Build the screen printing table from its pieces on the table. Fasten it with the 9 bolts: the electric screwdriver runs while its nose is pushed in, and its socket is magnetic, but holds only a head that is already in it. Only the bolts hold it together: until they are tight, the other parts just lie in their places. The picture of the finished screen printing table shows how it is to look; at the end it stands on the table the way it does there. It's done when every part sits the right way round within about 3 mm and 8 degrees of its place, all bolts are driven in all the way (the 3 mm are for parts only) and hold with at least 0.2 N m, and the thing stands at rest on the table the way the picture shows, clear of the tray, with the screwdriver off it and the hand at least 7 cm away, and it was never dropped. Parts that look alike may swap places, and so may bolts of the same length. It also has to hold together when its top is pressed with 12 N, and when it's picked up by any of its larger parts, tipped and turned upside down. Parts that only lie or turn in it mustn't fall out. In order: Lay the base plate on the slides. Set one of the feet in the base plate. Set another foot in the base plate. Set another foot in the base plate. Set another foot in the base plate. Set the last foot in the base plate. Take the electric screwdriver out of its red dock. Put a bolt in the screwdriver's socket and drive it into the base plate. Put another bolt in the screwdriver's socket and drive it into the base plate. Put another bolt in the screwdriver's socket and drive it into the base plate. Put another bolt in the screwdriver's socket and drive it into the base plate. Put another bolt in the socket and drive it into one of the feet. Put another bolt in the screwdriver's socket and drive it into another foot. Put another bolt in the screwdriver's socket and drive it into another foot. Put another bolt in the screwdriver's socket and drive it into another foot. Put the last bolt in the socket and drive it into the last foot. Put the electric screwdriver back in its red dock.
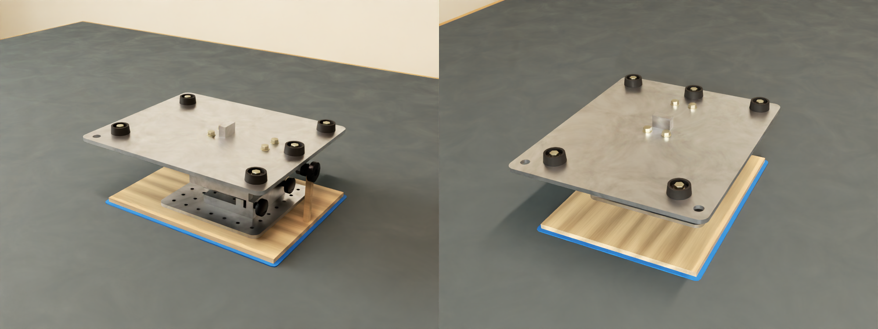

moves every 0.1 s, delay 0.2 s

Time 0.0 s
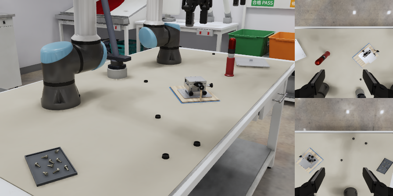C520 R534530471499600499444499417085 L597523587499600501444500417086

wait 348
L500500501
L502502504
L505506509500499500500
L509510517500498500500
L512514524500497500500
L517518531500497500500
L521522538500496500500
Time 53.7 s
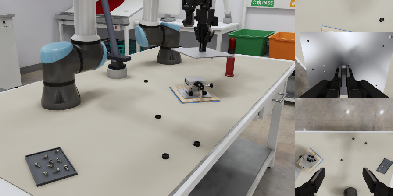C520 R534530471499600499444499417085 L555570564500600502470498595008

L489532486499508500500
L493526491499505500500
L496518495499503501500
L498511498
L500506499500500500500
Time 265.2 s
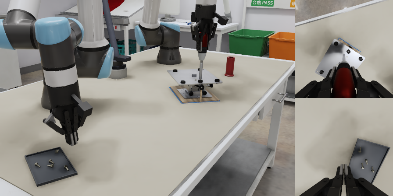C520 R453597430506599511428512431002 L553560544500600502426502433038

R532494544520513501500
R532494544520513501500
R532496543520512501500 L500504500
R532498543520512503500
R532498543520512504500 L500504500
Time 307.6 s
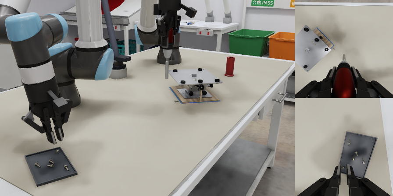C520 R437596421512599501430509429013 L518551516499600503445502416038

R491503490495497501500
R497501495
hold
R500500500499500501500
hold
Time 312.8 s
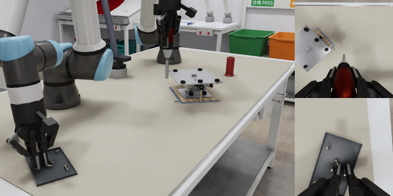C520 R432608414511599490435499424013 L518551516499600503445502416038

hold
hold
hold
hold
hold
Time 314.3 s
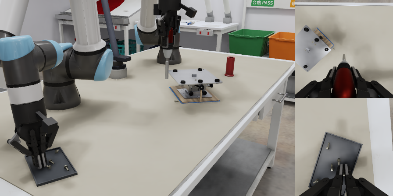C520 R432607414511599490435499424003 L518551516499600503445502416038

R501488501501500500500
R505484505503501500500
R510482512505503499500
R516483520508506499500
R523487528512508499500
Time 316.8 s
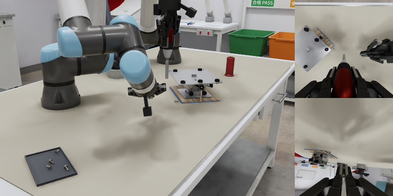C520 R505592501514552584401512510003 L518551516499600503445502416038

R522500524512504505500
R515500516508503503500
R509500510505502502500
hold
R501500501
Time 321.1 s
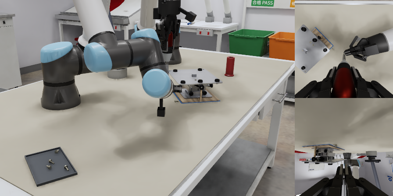C520 R516592513515536592401500516003 L517555516499600503445502416038

hold
hold
R500499500
hold
hold
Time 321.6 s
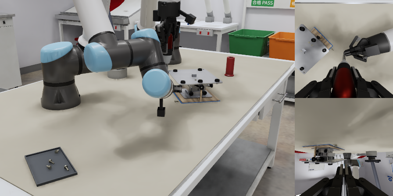C520 R516592513515536592401500516003 L517556516499600503445502416038

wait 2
L500500500500499500500
L500500500500497500500
L500500500500493500500
L500500500500489500500
L500500500500486500500
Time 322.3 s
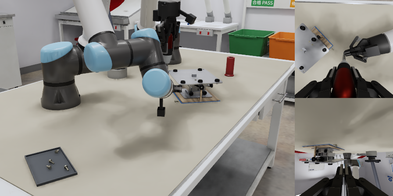C520 R516592513515536592401500516003 L517556516499600503450502413038

L500500501500483500500
L500500501500481500500
L500500501500480500500
L500500500500480500500
L500500500500480500500
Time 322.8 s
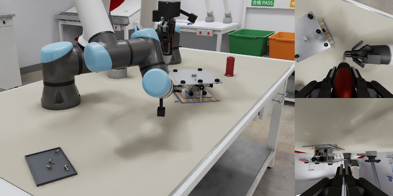C520 R516592513515536592401500516003 L517556516499600502484502401038

L500500500500480500500
L500500501500480500500
L500498500499480500500
L500499500500480500500
L500500500500479501500
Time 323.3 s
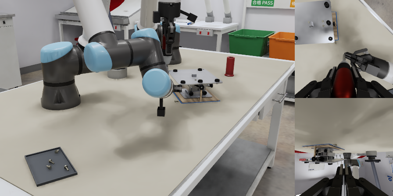C520 R516592513515536592401500516003 L517557516499600502518502402038

L500501501500480501500
L499501501500480500500
L499500500500480500500
L499500500500483500500
L500500500500486500500
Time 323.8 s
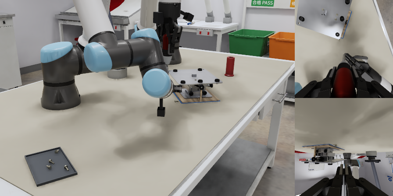C520 R516592513515536592401500516003 L517557516499600501554502416038

L500501501500490500500
L500500500500493501500
L500500500500496501500
hold
hold
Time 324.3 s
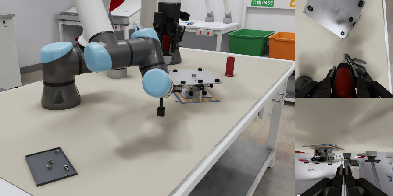C520 R516592513515536592401500516003 L517557516498600501568502427038

L499500500500500500500
hold
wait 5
L500500500
hold
hold
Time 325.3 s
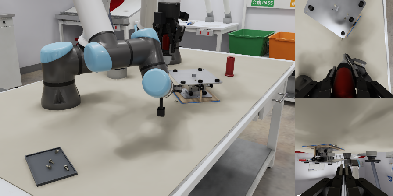C520 R516592513515536592401500516003 L517557516499600501568502427038

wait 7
R500500500500500500514
R500500500500500500508
hold
hold
hold
R500500498 L500497500
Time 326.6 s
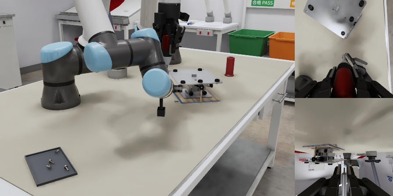C520 R516592513515536592401500516014 L517557516498600501568502427038

R499498495 L500495500
R497497490499500499500 L501492501
R494496484497500498500 L503489504
R488496476493499497500 L507487511
R482497467488499495500 L512486519
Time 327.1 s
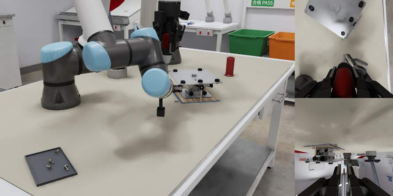C520 R515591510516537592401501516014 L517555517498600501568502427038

R476498461484498493500 L518488528
R472499457481497492496 L523493536
R470499456479496492500 L527497541
R469500457478496492500 L529500543
R468502456477495492500 L530501544
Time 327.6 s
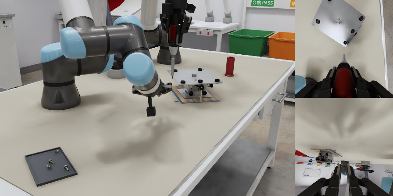C520 R503590490519557580402517511010 L526550531498600501568502427038

R468504455476494493500 L530503544
R469504455476493494500 L526503539501500499500
R469504454476493495500 L523504534
R470504455477493496500 L517503525
R470504455476492497500 L512502517
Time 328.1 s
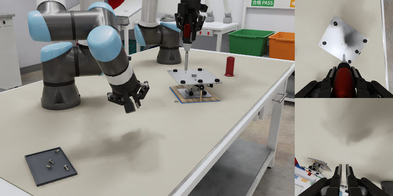C520 R486591466523582553405532492010 L541552553498600501568502427038

R470504455476491498500 L506500509
R470504455477492499500
R469504455476492500500 L500499500
R469504454476491501500
R469505454477491501500 L500499500
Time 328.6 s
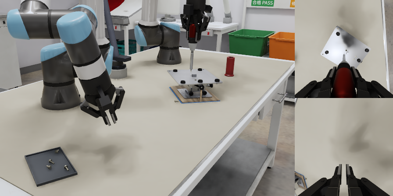C520 R470594442523596519410528466010 L546553560498600501568502427038

R468507455477491502500
R470507460479492503500
R475505466482494503500
R482503475486496502500
R488502483490497502500
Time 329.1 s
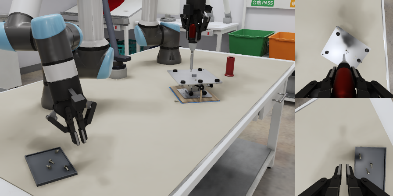C520 R452597418520596482418506444010 L546553560498600501568502427038

R493501491494498502500
R498501497
hold
R500500500
hold
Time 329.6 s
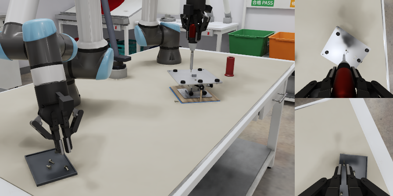C520 R449597413518595474419499441010 L546553560498600501568502427038

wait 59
R500501500
R501504499 L500500500
R502507498 L500501500
R502511498 L500503500
R502514497 L500505500
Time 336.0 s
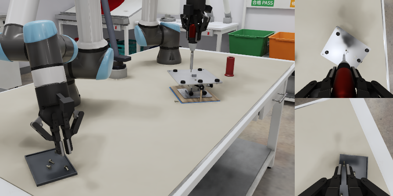C520 R449599412518595474419499441010 L546554560498600501568502427038

R503516497 L500507500
R503515496 L500507500
R502512497 L500506500
R502508498 L500504500
R502504499 L501502500
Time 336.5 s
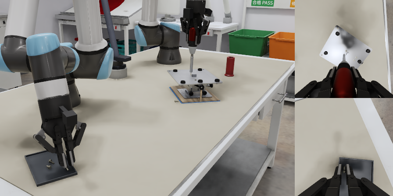C520 R450606411518595474419499441010 L546557560498600501568502427038

hold
R501503499
hold
hold
R501503500500500500490
hold
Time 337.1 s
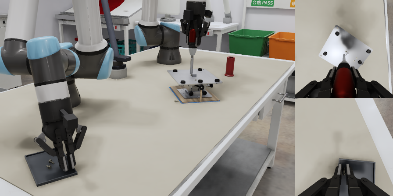C520 R450607410518595474419499441010 L546558560498600501568502427038

hold
hold
hold
hold
hold
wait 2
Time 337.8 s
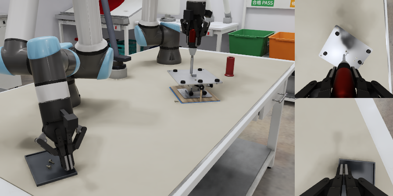C520 R451607410518595474419499441002 L546558560498600501568502427038

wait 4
R501502500
R501499500 L500500500
R501495500
R501491502 L500502500
R503485505502501499500 L500503500
R500501500500500500500 L500499500
hold
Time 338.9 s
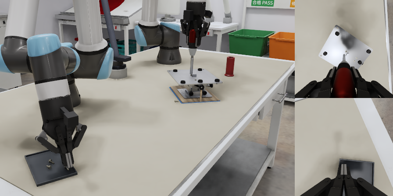C520 R451604411518595475419500441000 L546559560498600501568502427038

hold
R500498499
hold
hold
hold
hold
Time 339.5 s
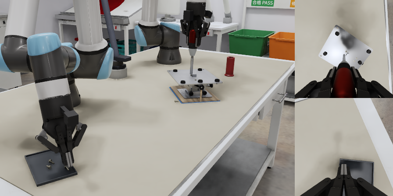C520 R451605410518595475419499441000 L546559560498600501568502427038

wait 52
R498498501501498501500
R496495503501495502514 L500500500
R493492505502490504510 L500501500
R490490507504485506500 L500503499
R486488509506480508500 L500504500
R483487512507476510500 L500504500
R484490511507477509500 L500505500
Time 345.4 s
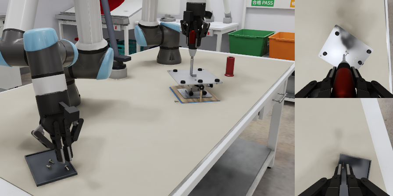C520 R447601413515597482432497427010 L546560559498600502568502427038

R486494509506480507500 L500505500
R490498506505486505500
R494499504504490503500 L500504500
R497500502
R499500501501499501500 L500504500
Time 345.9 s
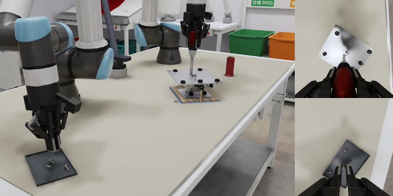C520 R440597418507600496461499408010 L546560559498600501568502427038

hold
hold
L500504500
hold
L500504500
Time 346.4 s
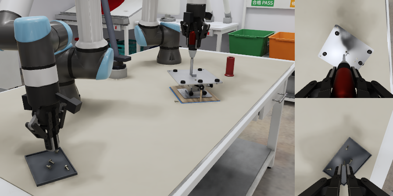C520 R440597418506600498464500407010 L546560559498600502568503427038

hold
L500504500
hold
L499504501
L499505501
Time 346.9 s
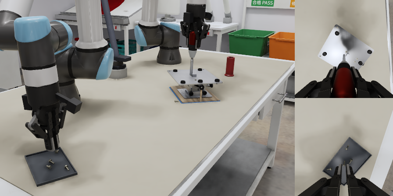C520 R440597418506600498464500407010 L546561559498600502568503427038

hold
hold
hold
hold
hold
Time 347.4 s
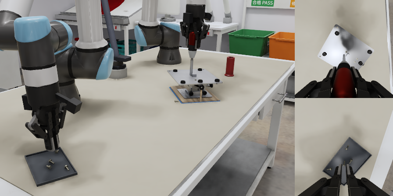C520 R440597418506600498464500407010 L546561560499600501568502427038

L500504500
hold
hold
hold
L500504500
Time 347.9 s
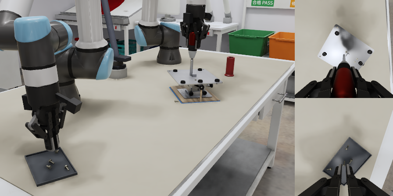C520 R440597418506600498464500407010 L546561560498600501568502427038

hold
hold
hold
hold
hold
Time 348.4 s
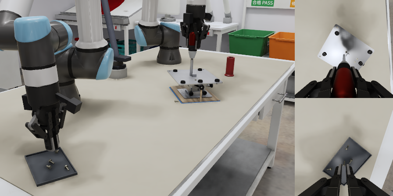C520 R440597418506600498464500407010 L546561560498600502568502427038

hold
hold
hold
hold
hold
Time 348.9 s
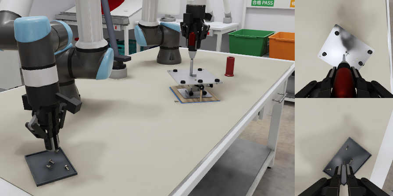C520 R440597418506600498464500407010 L546561560498600501569502427038

hold
hold
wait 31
R500501500
R500503499 L500501500
R500506499 L500498500
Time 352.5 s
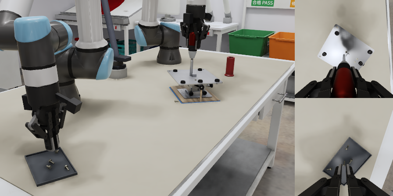C520 R440598418506600498464500407010 L546561560498600501568502427038

R501510500 L500493500
R501513500 L499487500
R501515500 L497481497
R501516500 L495479492500501500500
R500513500 L490480484500503500500
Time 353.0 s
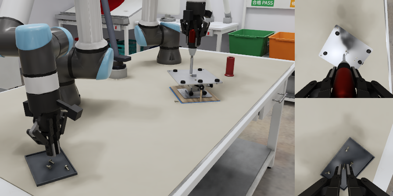C520 R440603418506600498464500407010 L546556559498600501568502427038

R500509500 L485482476500504500500
R500505499 L479486468500505500500
R500503500 L474489462500507500500
R500502500 L471493458500507500500
L471495457500507501500
